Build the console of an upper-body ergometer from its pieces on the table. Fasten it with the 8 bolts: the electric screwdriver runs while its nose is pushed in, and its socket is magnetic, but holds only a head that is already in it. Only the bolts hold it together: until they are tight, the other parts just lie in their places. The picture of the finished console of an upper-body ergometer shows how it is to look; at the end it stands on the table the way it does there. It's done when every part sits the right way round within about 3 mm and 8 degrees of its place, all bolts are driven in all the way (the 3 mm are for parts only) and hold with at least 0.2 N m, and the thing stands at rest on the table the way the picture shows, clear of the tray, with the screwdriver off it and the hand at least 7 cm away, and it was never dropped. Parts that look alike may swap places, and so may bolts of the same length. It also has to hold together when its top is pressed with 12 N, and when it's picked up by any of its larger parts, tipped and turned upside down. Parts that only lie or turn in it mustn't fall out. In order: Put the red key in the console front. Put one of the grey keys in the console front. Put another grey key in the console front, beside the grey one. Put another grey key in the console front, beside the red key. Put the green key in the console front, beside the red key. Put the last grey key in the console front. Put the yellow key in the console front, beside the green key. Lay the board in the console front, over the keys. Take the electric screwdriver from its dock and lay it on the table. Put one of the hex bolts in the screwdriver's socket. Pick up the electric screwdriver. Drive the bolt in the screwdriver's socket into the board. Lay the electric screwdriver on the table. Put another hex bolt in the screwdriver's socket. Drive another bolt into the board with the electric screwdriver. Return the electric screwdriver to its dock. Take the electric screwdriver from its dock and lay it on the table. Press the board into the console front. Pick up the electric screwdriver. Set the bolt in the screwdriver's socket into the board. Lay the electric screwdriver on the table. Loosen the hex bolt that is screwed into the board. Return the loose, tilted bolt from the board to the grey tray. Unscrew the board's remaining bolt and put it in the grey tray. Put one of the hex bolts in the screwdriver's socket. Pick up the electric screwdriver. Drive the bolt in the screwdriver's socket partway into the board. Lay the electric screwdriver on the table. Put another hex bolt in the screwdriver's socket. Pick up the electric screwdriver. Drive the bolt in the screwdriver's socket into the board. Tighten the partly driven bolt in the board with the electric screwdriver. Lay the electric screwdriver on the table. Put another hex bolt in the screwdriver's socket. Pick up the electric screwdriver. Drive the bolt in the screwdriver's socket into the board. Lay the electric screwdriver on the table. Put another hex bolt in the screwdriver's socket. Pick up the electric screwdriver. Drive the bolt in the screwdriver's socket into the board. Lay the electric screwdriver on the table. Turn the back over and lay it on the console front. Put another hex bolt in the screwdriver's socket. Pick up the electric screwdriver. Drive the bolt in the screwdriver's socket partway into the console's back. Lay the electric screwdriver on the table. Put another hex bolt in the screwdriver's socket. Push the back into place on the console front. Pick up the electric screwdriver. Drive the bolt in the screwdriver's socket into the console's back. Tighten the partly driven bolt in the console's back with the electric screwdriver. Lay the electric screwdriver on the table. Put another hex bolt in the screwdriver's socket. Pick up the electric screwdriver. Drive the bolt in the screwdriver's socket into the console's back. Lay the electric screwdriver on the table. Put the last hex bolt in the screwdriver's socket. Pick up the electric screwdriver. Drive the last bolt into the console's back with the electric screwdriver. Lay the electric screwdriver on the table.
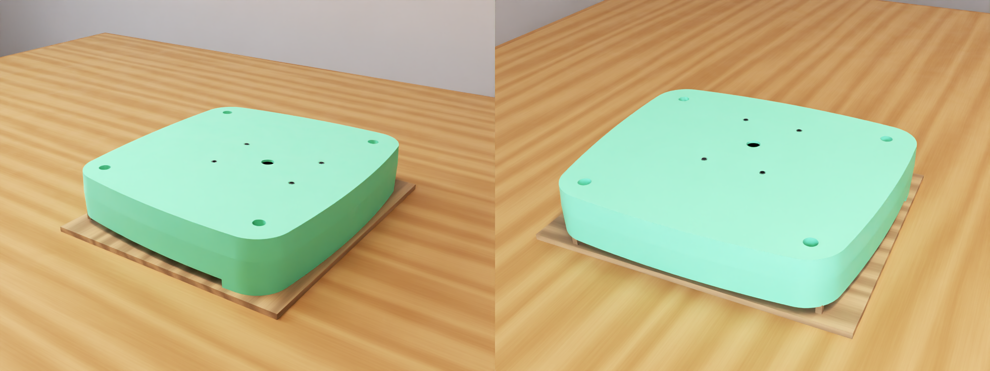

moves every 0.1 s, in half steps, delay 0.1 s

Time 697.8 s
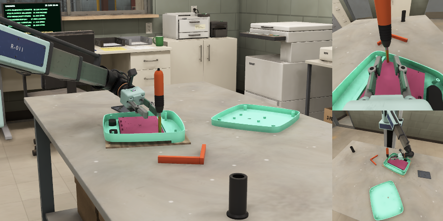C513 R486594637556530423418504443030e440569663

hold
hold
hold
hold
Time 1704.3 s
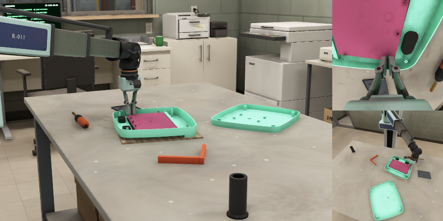C513 R465609696499600499409499458005e451546676

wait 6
R502516499498498501500
R502516499498494501500
R502516499498490501500
R502516499500488500500
R500516500500488500500
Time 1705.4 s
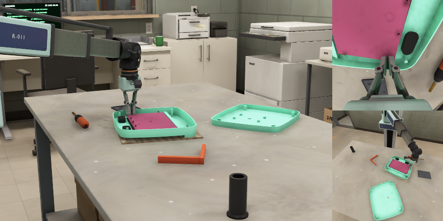C513 R465609696499600499411499455005e451546676

R500518500500488500500
R500518500498490501500
hold
hold
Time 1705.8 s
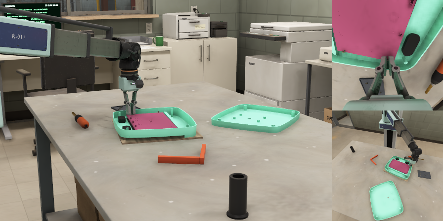C513 R465609696499600499414499449005e451546676

hold
hold
R500518500500500500500
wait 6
R500518500498496501500
R500518500498492501500
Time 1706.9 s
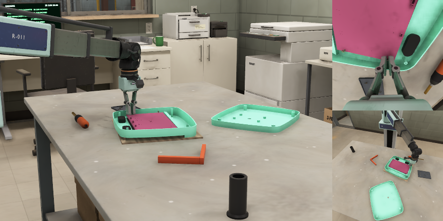C513 R465609696499600499414499448005e451546676

R500518500498490501500
R500518500498488501500
R500518500500488500500
R500518500500488500500
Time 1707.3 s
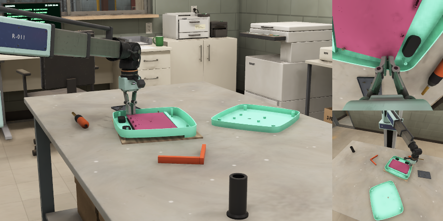C513 R465609696499600499418499443005e451546676

hold
hold
hold
hold
hold
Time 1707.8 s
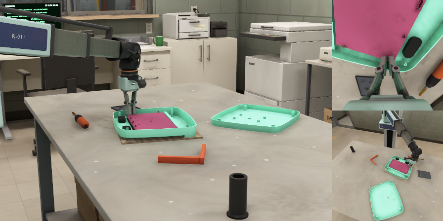C513 R465609696500600499420499440005e451546676

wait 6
R500518500498498501500
R500518500498494501500
R500518500498490501500
R500518500498488501500
R500518500498488501500
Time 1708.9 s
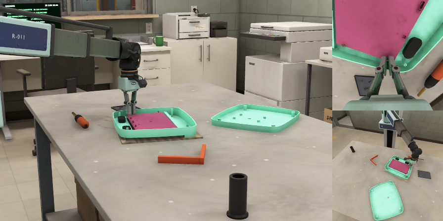C513 R465609696500600499422499437005e451546676

R500518500498488501500
R500518500500490500500
hold
hold
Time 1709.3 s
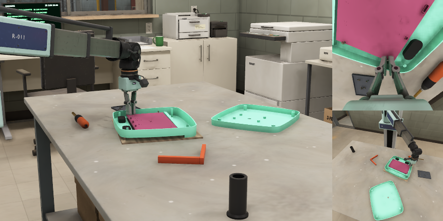C513 R465609697500600499427499432005e451546676

hold
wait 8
R500518500498496501500
R500518500498492501500
R500518500498490501500
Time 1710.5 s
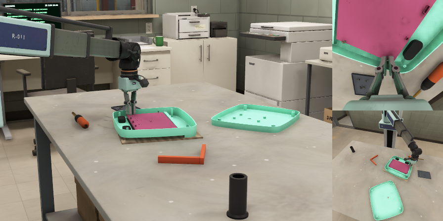C513 R465609697500600499428499431005e451546676

R500518500498488501500
R500518500498488501500
R500516500500488500500
hold
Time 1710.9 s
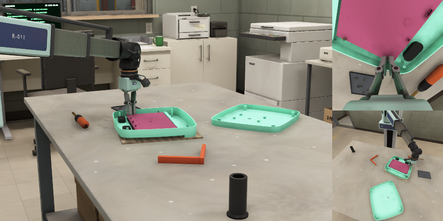C513 R465609697500600498433499426005e451546677

hold
hold
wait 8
R500516500499498503500
R500516500499494503500
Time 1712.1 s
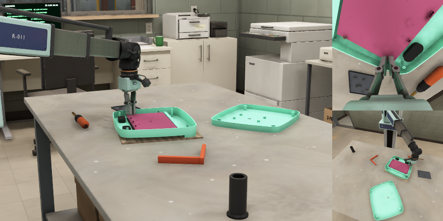C513 R465609697500600499434499425005e451546676

R500516500498490501500
R498518501500488500500
R498518501500488500500
R501516502498488501500
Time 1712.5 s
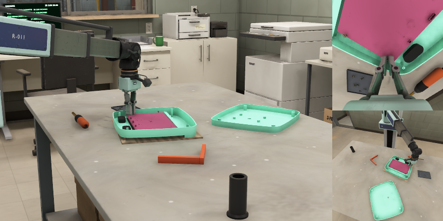C513 R465609697500600499438499422005e451546676

R501516502498490501500
hold
hold
hold
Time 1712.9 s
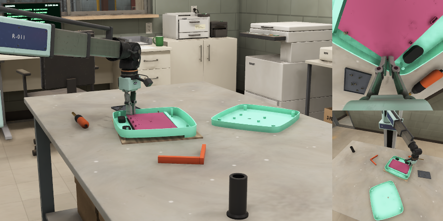C513 R465609697500600498442499418005e451546676

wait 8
R501516502500496500500
R501516502500492500500
R500518500500488500500
R500516500500488500500
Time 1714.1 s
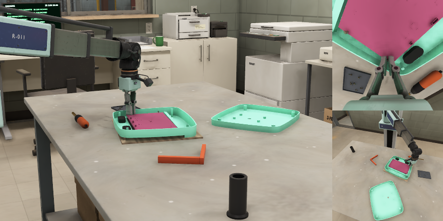C513 R465609697500600499445499417005e451546676

R500516500498488501500
R500516500498488501500
hold
hold
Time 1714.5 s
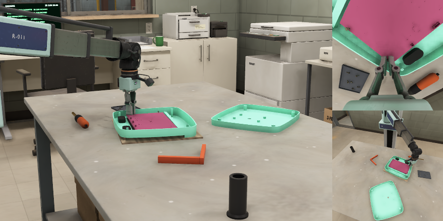C513 R465609697500600498451499413005e451546676

hold
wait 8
R500516500500498500500
R500516500500494500500
R500516500498490501500
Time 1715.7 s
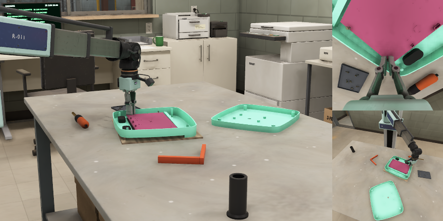C513 R465609697500600499452499412005e451546676

R500516500498488501500
R500516500498488501500
R500516500500488500500
hold
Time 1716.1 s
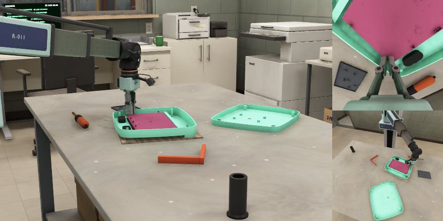C513 R465609697501600498458499409005e451546676

hold
R500516500498498501500
hold
hold
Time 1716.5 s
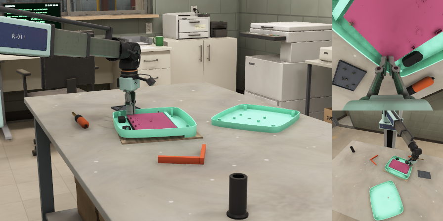C513 R465609697501600499461499408005e451546676

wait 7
R500516500501496502500
R500516500501492502500
R500516500498488501500
R500516500498488501500
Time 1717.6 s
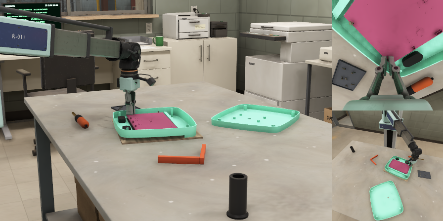C513 R465609697501600499462499407005e451546676

R500516500498488501500
R500516500500490500500
R500516500500492500500
hold
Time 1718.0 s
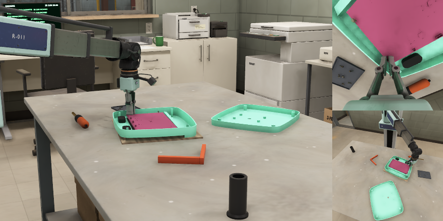C513 R465609697501600498469499405005e451546676

hold
hold
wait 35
R501516502498496501500
R501516502498492501500
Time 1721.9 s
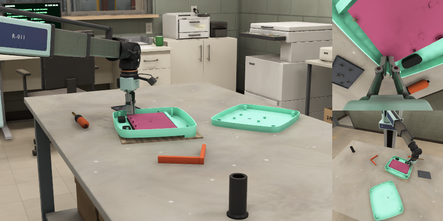C513 R465609697501600499471499404005e451546676

R501516502498488501500
R500516500500486500500
R500516500500486500500
R500516500500484500500
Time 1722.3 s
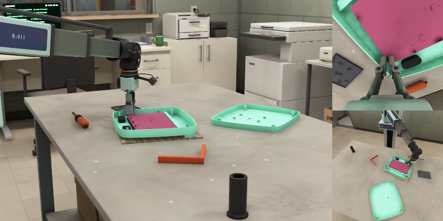C513 R465609697501600498476499403005e451546677

R500516500498484501500
R500516500498484501500
hold
hold
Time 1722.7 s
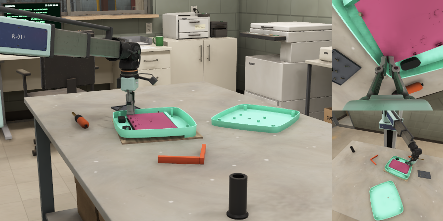C513 R465609697501600499485499401005e451546676

hold
hold
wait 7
R500516500500498500500
R500518500500494500500
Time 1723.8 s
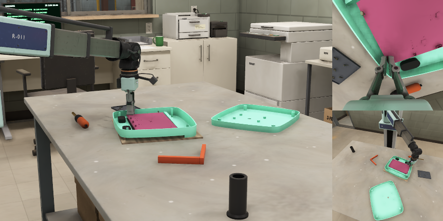C513 R464609697501600499488499401005e451546676

R500518500498490501500
R501518502498486501500
R501516502498486501500
R501516502500484500500
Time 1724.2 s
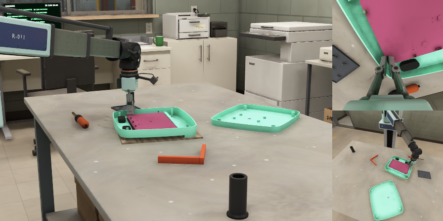C513 R464609698501600498494499400005e451546677

R501516502500484500500
R500516500500484500500
R500516500499486503500
hold
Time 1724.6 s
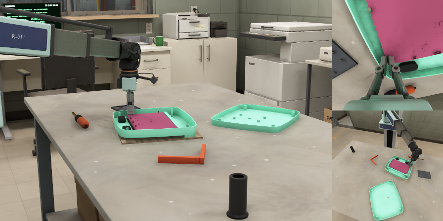C513 R464609698502600499502499400005e451546676

hold
hold
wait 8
R500516500500496500500
R500516500500492500500
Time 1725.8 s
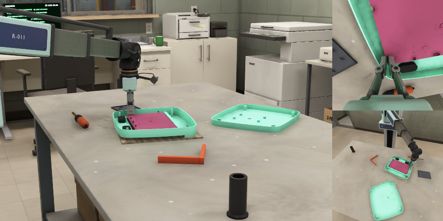C513 R464609698501600499505499400005e451546676

R500516500498488501500
R500516500499486503500
R500516500499486503500
R500516500500484500500
